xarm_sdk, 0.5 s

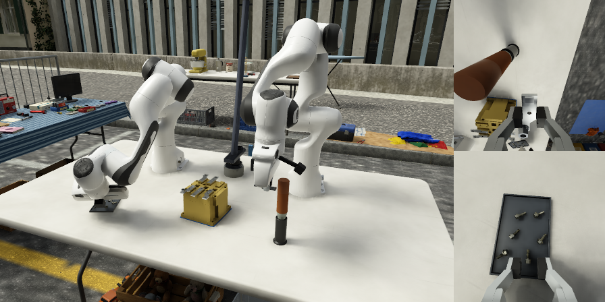R 514 -363 45, -57 -28 -77, -44 90 0, 20. L 536 308 240, 0 0 -100, 100 3 0, 17. Camera 1435 523 689, -87 -34 -35, -36 93 0
right.set_servo_cartesian([513.5, -363.3, 44.9, 180.0, -39.3, -153.6])
right.set_gripper_position(214)
left.set_servo_cartesian([535.6, 307.7, 240.0, 179.9, -0.1, 92.0])
left.set_gripper_position(184)

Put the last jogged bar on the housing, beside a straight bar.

right.set_servo_cartesian([513.3, -365.8, 34.4, 180.1, -39.2, -153.5])
left.set_servo_cartesian([505.3, 234.1, 232.0, 179.8, 0.0, 70.2])
left.set_gripper_position(80)
